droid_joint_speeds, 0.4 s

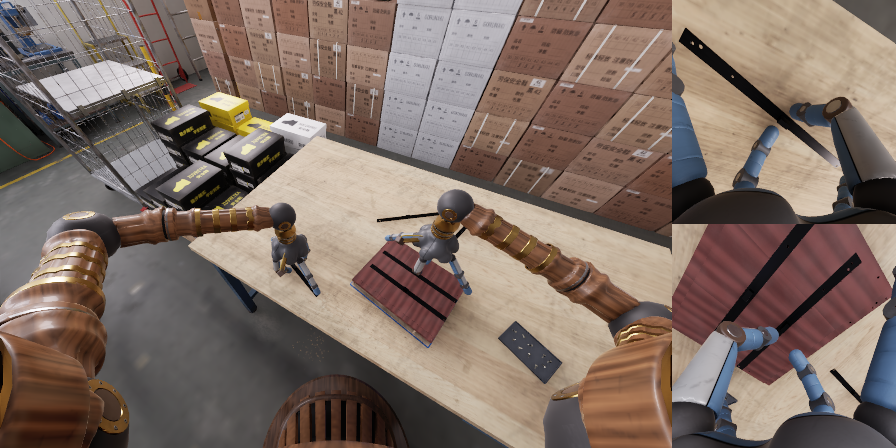R joints 71 61 -97 124 62 -100 96, 527 -292 117, -1 0 -100, 73 -68 -1, 28, tips 0 -24 179, 146 0 157, 0 24 179, -147 0 157. L joints 45 74 -113 109 66 -75 20, 581 158 18, 0 0 -100, -64 77 0, 28, tips 0 24 178, 145 0 158, 0 -24 178, -146 0 157. Torso joints 350. Base. Head 0 50. Camera 113 -1 830, 64 0 -77, 0 -100 0

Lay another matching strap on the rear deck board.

[0.00, 0.00, 0.00, 0.00, 0.00, 0.00, 0.00, 0.86, 0.000, 0.000, 0.000, 0.000, 0.000, 0.000, 0.000, 0.000, 0.000, 0.000, 0.000, 0.000, 0.00, 0.00, 0.00, 0.00, 0.00, 0.00, 0.00, 0.90, 0.000, -0.013, 0.000, 0.000, 0.000, 0.000, 0.000, 0.014, 0.001, 0.000, 0.000, 0.000, 0.000, 0.000, 0.000, 0.000, 0.00, 0.00]
